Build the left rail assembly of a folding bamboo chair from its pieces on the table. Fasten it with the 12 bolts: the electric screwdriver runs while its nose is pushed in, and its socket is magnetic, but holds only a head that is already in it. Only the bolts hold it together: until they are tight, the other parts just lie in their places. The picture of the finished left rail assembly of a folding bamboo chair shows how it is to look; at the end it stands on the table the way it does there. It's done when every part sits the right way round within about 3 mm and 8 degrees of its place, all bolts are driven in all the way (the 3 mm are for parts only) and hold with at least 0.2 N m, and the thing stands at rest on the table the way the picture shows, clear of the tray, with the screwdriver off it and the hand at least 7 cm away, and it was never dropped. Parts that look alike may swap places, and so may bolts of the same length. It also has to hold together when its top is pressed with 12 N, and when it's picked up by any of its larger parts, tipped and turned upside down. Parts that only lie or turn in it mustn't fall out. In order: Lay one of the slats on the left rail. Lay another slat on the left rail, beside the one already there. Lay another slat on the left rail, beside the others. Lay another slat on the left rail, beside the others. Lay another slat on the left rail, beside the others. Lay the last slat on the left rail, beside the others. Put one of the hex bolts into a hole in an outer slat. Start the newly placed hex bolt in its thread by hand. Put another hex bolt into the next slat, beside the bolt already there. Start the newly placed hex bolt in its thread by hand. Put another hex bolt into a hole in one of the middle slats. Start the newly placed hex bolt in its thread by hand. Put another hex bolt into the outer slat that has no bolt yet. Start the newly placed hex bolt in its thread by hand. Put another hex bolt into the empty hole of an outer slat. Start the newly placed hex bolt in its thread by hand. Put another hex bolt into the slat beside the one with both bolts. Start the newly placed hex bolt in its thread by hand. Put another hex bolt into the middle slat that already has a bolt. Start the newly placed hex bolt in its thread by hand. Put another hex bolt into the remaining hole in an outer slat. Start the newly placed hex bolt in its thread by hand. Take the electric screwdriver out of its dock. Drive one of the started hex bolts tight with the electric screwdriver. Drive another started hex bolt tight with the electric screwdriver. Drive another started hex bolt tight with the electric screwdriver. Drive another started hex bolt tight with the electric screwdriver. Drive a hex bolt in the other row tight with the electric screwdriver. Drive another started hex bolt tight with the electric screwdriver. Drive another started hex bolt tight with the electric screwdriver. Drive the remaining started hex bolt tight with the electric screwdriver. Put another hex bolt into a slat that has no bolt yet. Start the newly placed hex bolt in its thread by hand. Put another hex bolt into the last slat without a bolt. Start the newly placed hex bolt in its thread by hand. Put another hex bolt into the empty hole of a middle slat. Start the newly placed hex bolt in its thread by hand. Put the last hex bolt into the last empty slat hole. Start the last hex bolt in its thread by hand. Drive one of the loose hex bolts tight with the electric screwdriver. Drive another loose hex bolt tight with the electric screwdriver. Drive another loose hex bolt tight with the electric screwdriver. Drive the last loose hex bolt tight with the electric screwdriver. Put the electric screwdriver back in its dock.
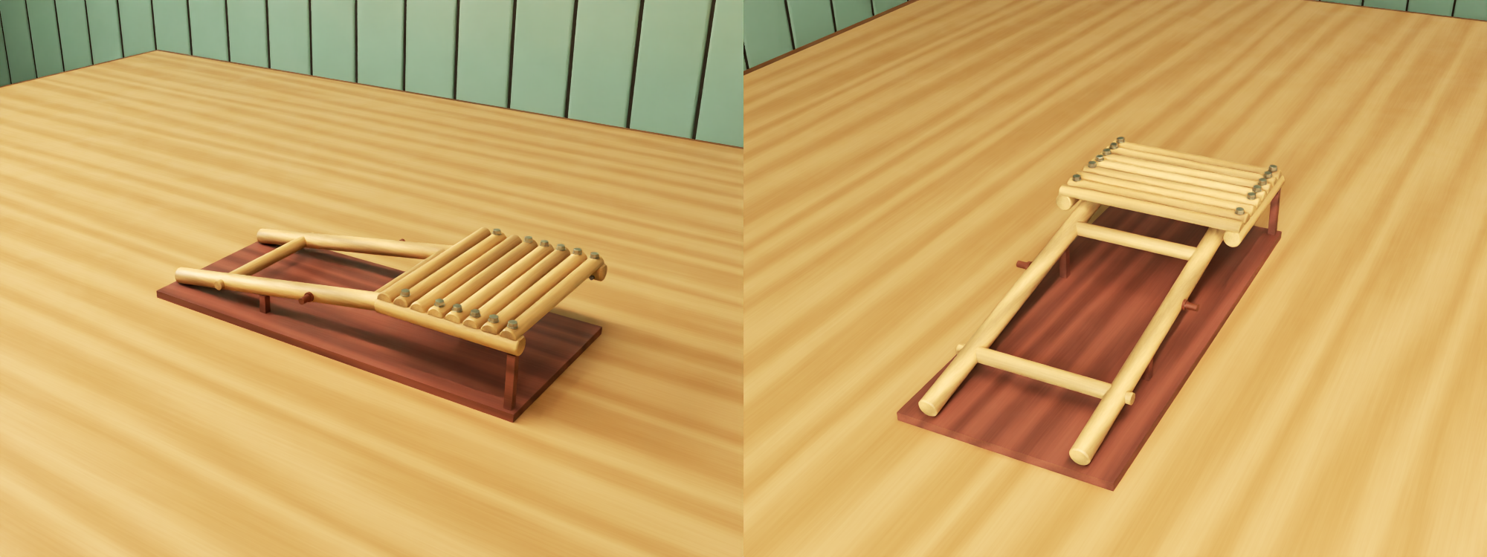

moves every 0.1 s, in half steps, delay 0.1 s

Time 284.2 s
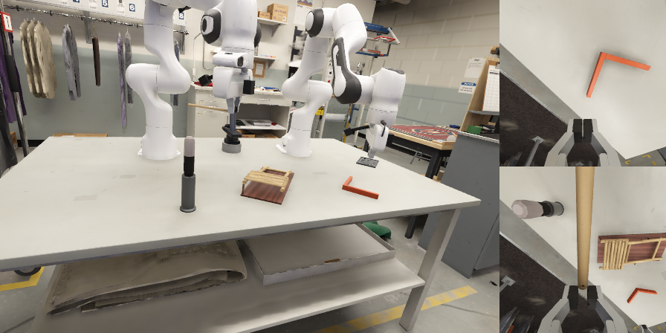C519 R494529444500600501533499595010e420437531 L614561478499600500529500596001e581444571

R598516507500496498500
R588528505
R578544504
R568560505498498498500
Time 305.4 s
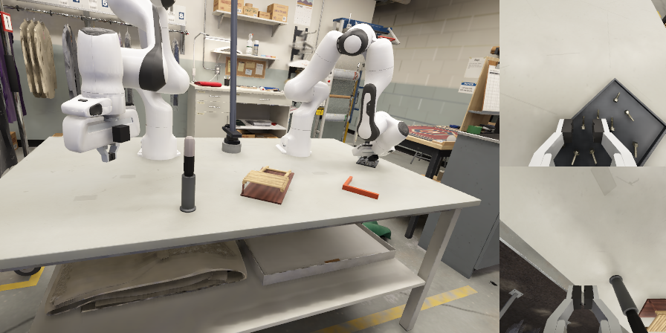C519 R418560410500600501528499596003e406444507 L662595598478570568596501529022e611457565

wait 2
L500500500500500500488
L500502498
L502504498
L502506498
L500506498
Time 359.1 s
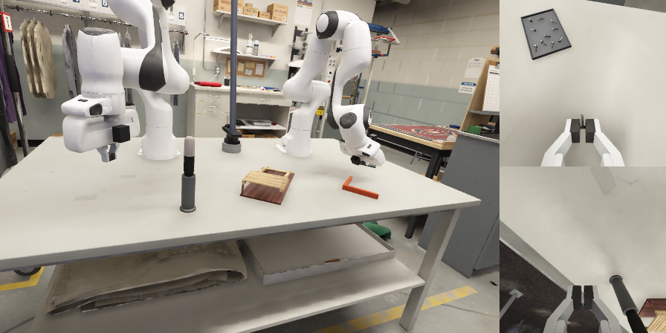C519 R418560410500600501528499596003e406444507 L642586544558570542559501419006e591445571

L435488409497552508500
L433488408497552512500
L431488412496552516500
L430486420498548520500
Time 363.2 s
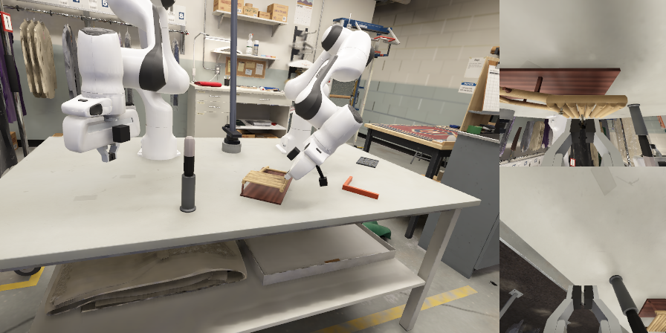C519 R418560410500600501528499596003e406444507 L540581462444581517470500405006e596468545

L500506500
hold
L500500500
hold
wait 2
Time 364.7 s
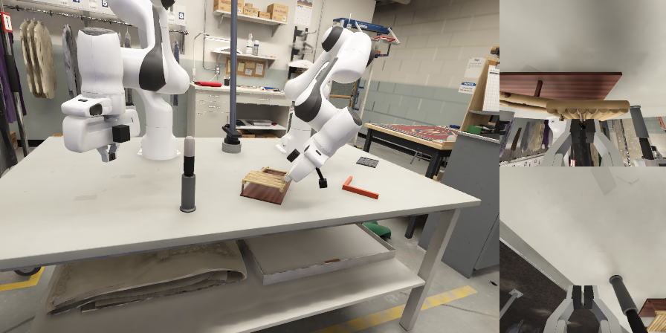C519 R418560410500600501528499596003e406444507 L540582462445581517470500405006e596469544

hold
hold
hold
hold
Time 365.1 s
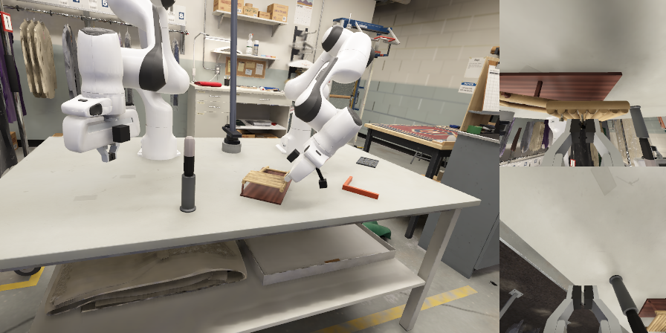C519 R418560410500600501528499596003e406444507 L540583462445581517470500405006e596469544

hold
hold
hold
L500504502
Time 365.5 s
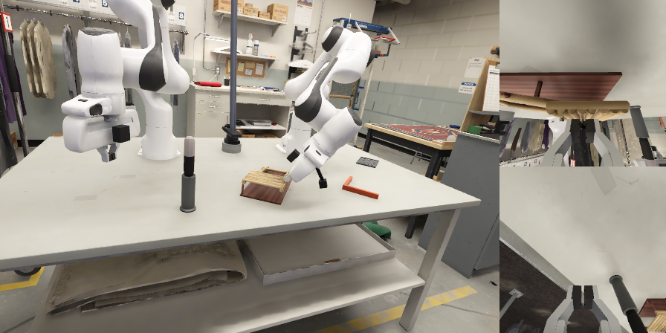C519 R418560410500600501528499596003e406444507 L540583462445581517470500405006e596469544

hold
hold
hold
hold
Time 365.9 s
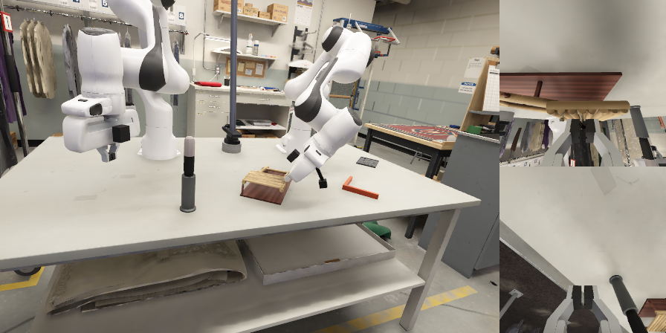C519 R418560410500600501528499596003e406444507 L540583462444581517470500404006e596469544

hold
hold
hold
L500500502
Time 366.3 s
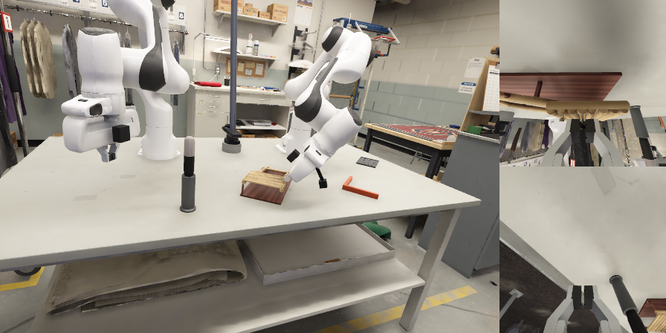C519 R418560410500600501528499596003e406444507 L540583462444581517470500404006e596469544

L500498502
hold
L498498500
L498500500
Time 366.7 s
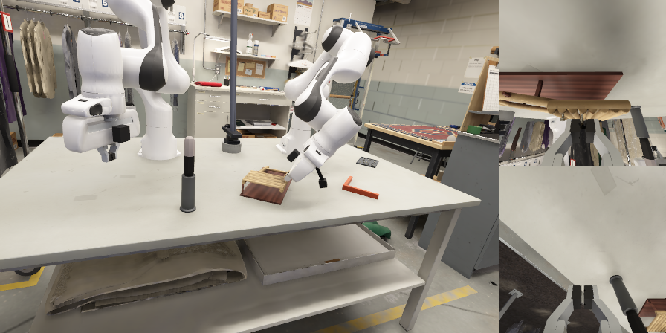C519 R418560410500600501528499596003e406444507 L540582463445581517470500404006e596469545

hold
L500502500
L500504502
L500504502
L500506500
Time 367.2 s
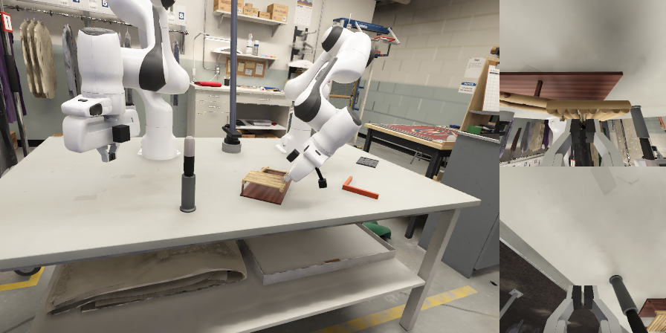C519 R418560410500600501528499596003e406444507 L540583463445582517470500404006e596469544

hold
L500500500
hold
hold
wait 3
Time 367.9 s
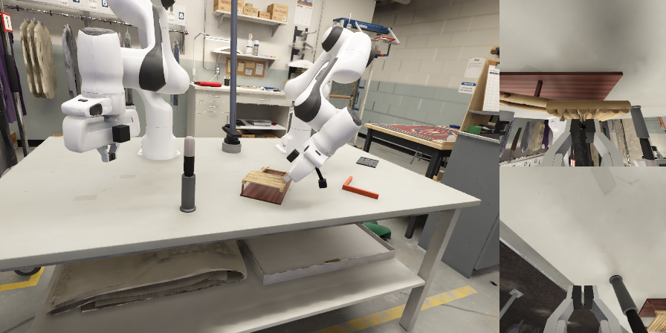C519 R418560410500600501528499596003e406444507 L540583463445581517470500405006e596469544

hold
hold
L500502502
L500502500
L500504500
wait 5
L500502500
L500500500
L500498498
hold
hold
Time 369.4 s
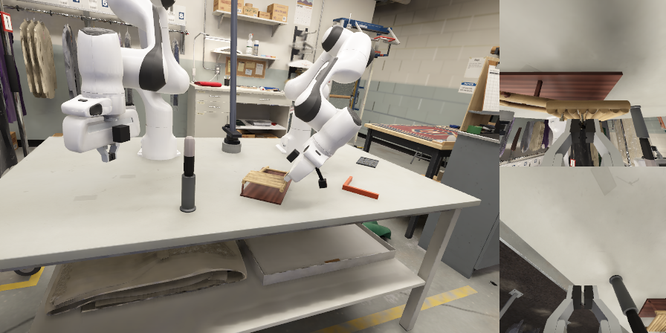C519 R418560410500600501528499596003e406444507 L540582463445581517470500405006e596469544

hold
L500502500
L500504500
hold
L500504500
hold
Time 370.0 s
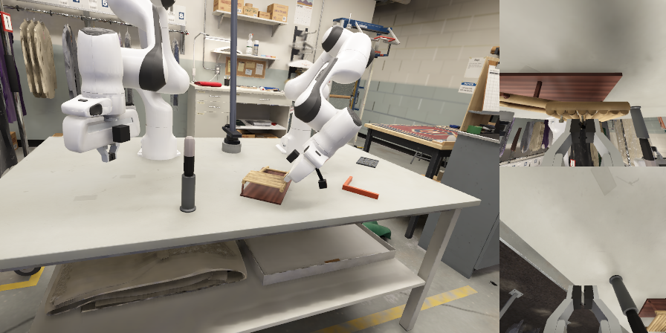C519 R418560410500600501528499596003e406444507 L540583462445581517470500405006e596469544

hold
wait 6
L500502500
hold
hold
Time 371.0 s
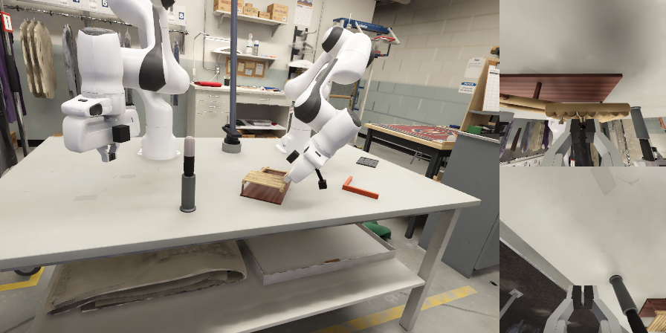C519 R418560410500600501528499596003e406444507 L540583462445581517470500405006e596469544

L500502500
L502504500
hold
L500504500
hold
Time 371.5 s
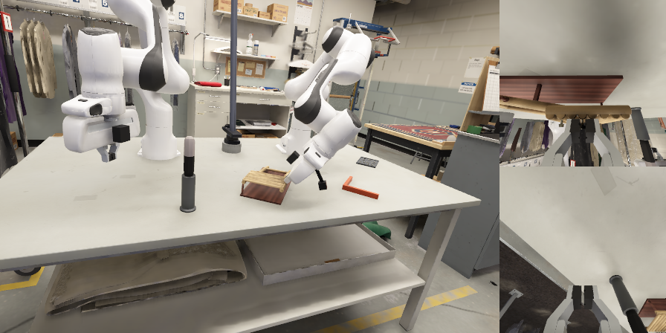C519 R418560410500600501528499596003e406444507 L540584463445581517470500405006e596470544

L500504500
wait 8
L500502500500500500507
hold
hold
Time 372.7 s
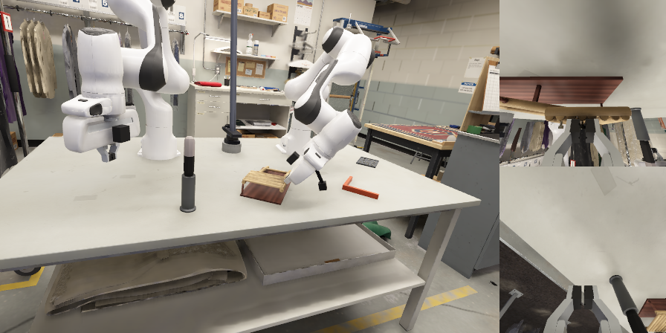C519 R418560410500600501528499596003e406444507 L540584462444581517470500405006e596470543

hold
L500500500500500498500
L498500500499500494500
L498498500497500490500
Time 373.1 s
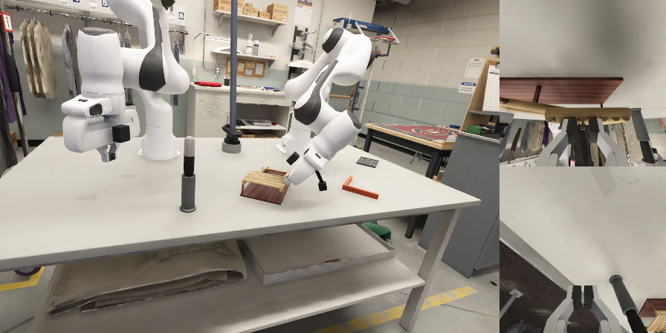C519 R418560410500600501528499596003e406444507 L540585462445581517470500405013e596470543

L498498502494500481500
L498498500491500473500
L496496500488502464500
L498496500488500461500
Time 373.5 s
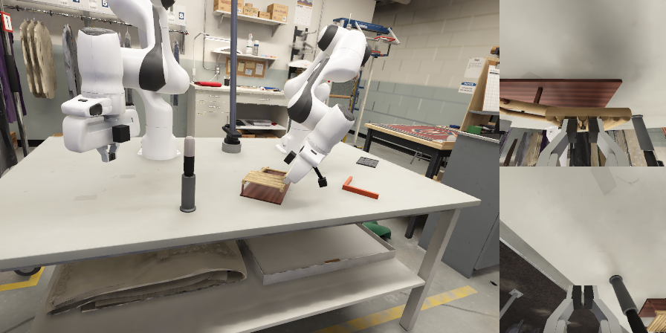C519 R418560410500600501528499596003e406444507 L540584462456588514470500404013e591467544

L496494502486500460500
L498496502488492461500
L498496500492462461500
L498496500496432465500
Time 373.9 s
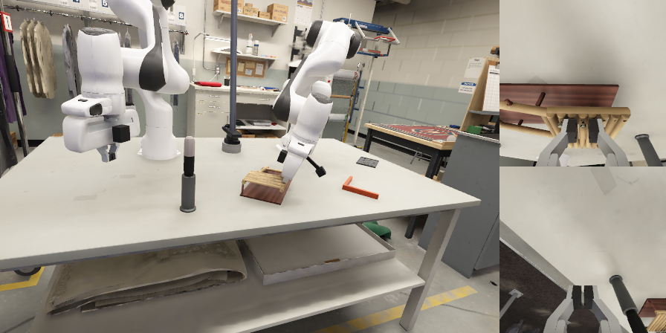C519 R418560410500600501528499596003e406444507 L539584463481598506472501404013e579462547

L498496500499416474500
L500498500500412482500
L500498500501412490500
L498498500500414496500
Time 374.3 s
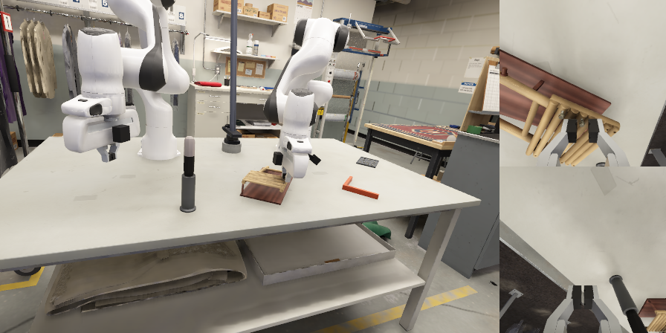C519 R418560410500600501528499596003e406444507 L539584463499600501528502404013e567459550

L498500500500414498500
L498502502500414500500
L500500500500414500500
L502498500500414498500
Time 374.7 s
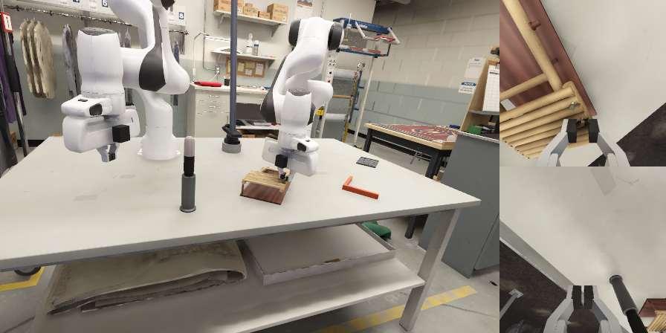C519 R418560410500600501528499596003e406444507 L539583463499600501580501440013e562459551

L500498500500414498500
L500500500500414500500
L502502500500414500500e473502507
L500502500500416500500
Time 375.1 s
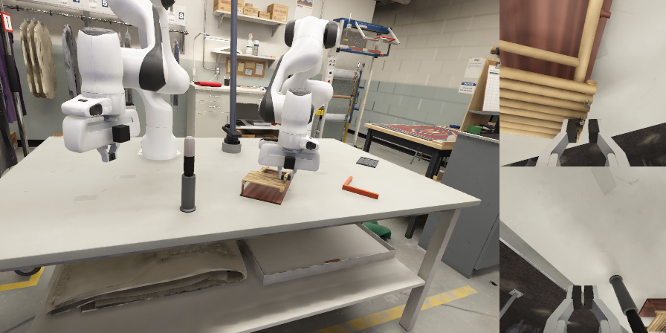C519 R418560410500600501528499596003e406444507 L539583463499600501600501500013e558459552

L498500500500416498500
L500500500500414498500
L498500500500414500500
L500500500500414500500
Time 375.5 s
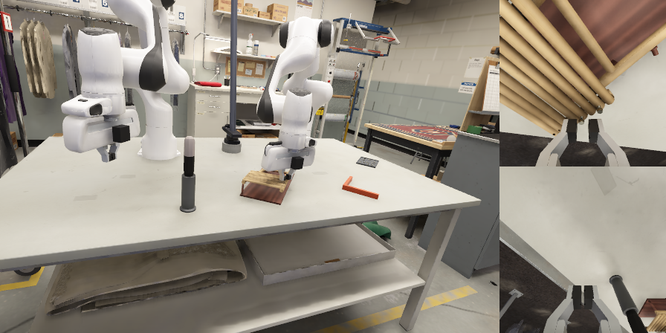C519 R418560410500600501528499596003e406444507 L539583463499600501580500560013e553460554

L500500500500416500500
L498502502500418498500
L500502502500426498500
L500500500500440500500
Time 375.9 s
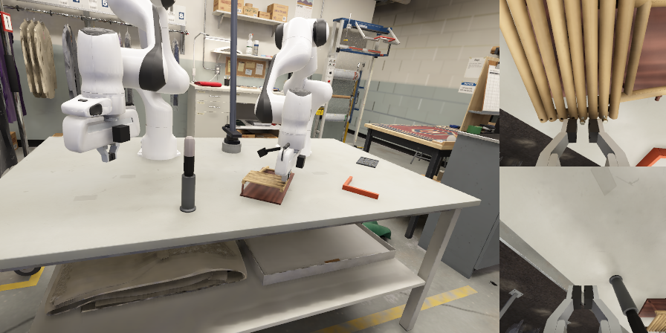C519 R418560410500600501528499596003e406444507 L539583463499600500530500596013e548460555

L500500498500468500500
L500500500500490500500
hold
hold
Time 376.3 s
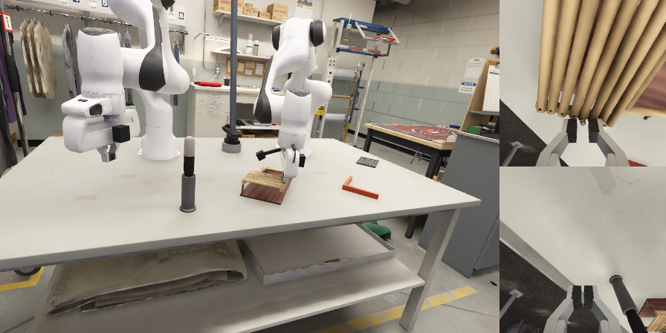C519 R418561410500600501528499596003e406444507 L539584463500600500501500600013e546461555

hold
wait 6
L500500500500500500497
L500500500500500500496
L500500500500500500508
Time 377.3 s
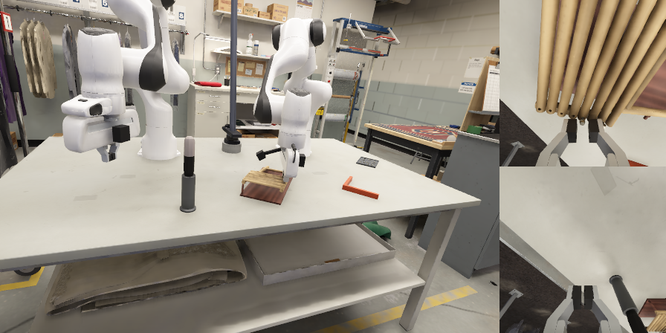C519 R418560410500600501528499596003e406444507 L539583463500600500502500600013e546461555

L500500500500500500497
hold
hold
L500500500500506500500
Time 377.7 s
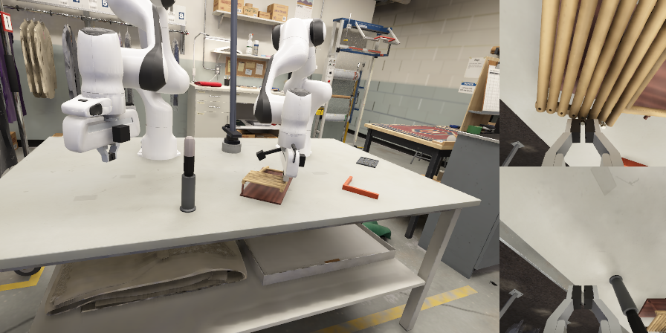C519 R418560410500600501528499596003e406444507 L539583463500600500502500600005e546461555

L500502500500526500500
L500504500500552500508
L500504500500582500500
L500504502500604500500
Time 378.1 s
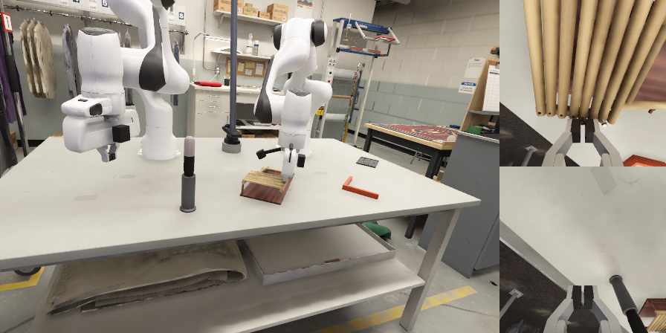C519 R418560410500600501528499596003e406444507 L539583463500600500521500598005e548461555

L500504502500614500500
L500504500500616500500e523498490
L500504500500616500500
L500502500500616500500
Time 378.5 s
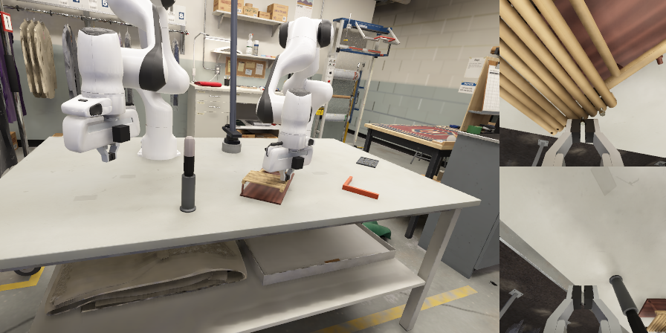C519 R418560410500600501528499596003e406444507 L539583463499600500585501553005e554460553

L502504500500616500500
L502504500500616500500
L504504502500616500500
L502504502500616500500
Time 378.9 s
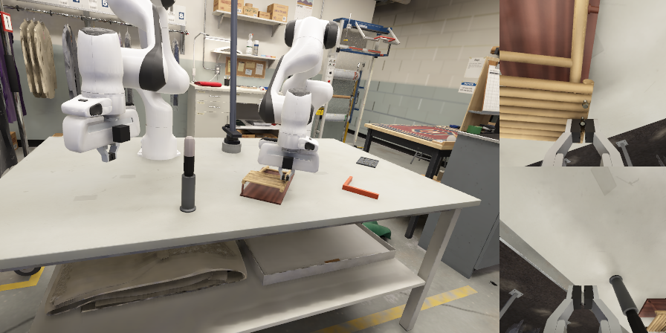C519 R418560410500600501528499596003e406444507 L539583463499600501596501471005e560459552

L502504502500616498500
L502504502502616498500
L504504502502616500500
L504504500502614500500e525504493
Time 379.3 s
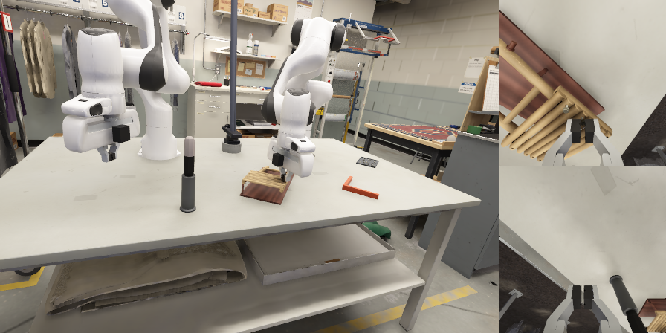C519 R418560410500600501528499596003e406444507 L539583463501600501540500408005e566459550

L504504500500614500500
L504504500500616500500
L506504501500616500500
L506504501500614500500
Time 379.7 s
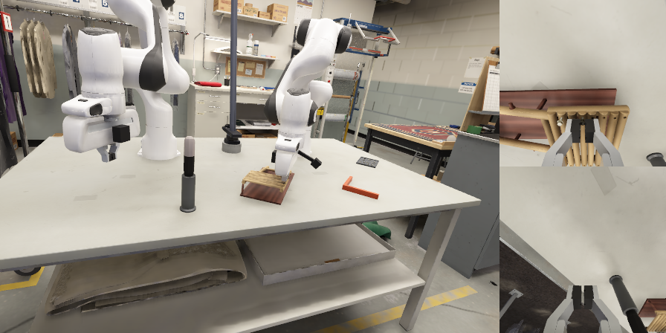C519 R418560410500600501528499596003e406444507 L539583463501600500457501410005e571460549

L504504498500614500500
L504504498500616500500
L502504498500616500500
L502504498500616500500e527510493
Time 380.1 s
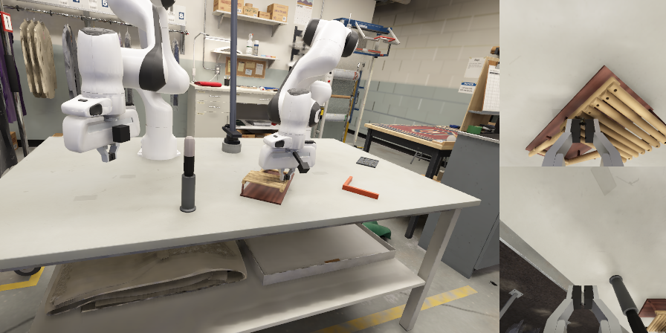C519 R418560410500600501528499596003e406444507 L539583463501600500404501473005e578461547

L502504498500616500500
L502504498500610500500
L504504498500588500500
L504504498500562500500
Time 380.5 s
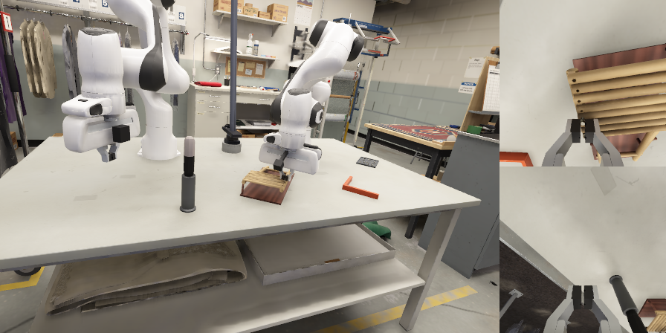C519 R418560410500600501528499596003e406444507 L539583463500600500411501545005e584463546

L502502498500534500500
L502500498
L502498498
hold
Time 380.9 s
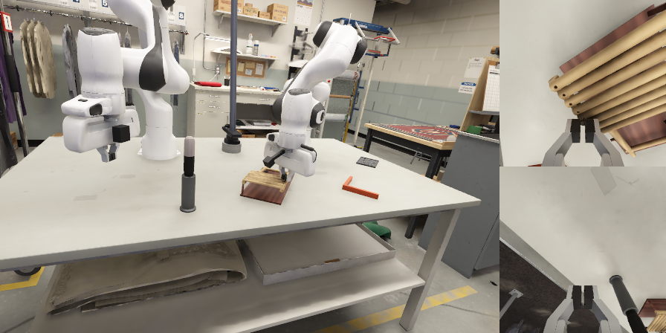C519 R418560410500600501528499596003e406444507 L539583463500600500435500576005e587464546

hold
hold
L500498500
hold
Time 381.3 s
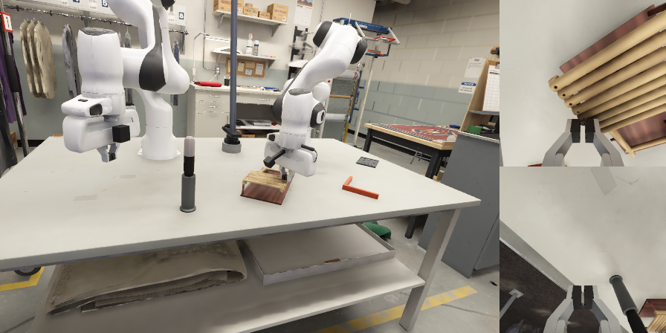C519 R418560410500600501528499596003e406444507 L540583463500600500435500576005e587464546

hold
hold
hold
hold
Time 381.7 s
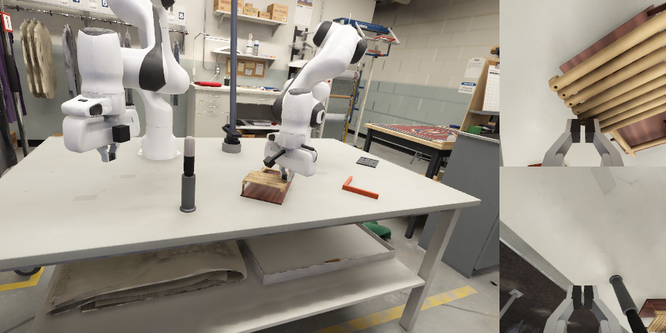C519 R418560410500600501528499596003e406444507 L540583463500600500435500576005e587464546

hold
hold
hold
hold
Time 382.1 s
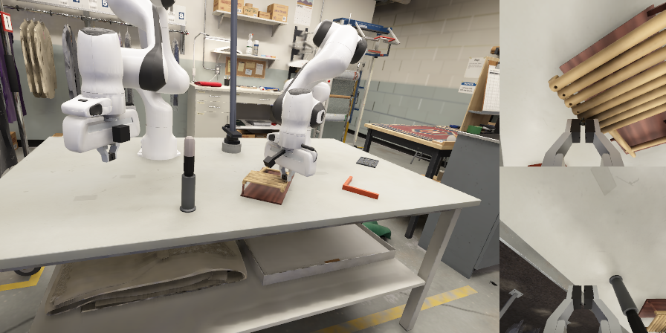C519 R418560410500600501528499596003e406444507 L540583463500600500435500576005e587464546

hold
hold
L500500500
L500502500500500500514
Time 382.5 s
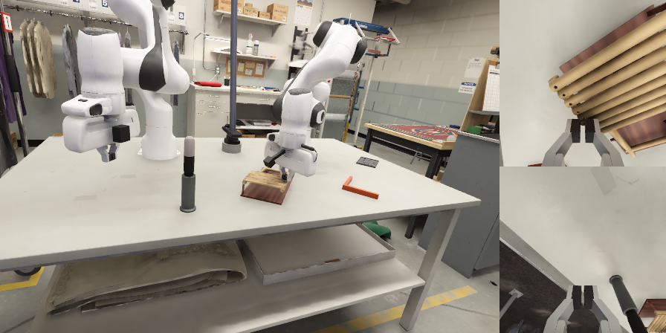C519 R418560410500600501528499596003e406444507 L540583463500600500435500576005e587464546

L500502500500500500508
hold
hold
hold
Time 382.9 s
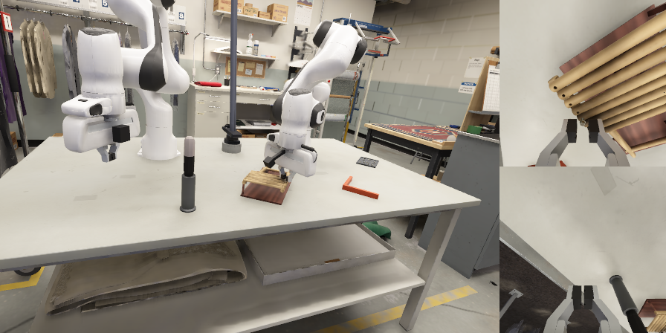C519 R418560410500600501528499596003e406444507 L540584463500600500435500576013e587464546

hold
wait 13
L500500500500488500500
L500500500500464500500
L500498500500434500500
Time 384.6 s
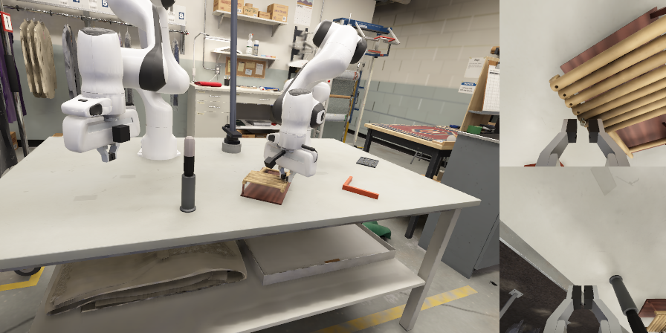C519 R418560410500600501528499596003e406444507 L540584463500600500430500571013e587464546

L498500502500406500500
L500500502500390500500
L500500500500386500500
L500500500500384500500
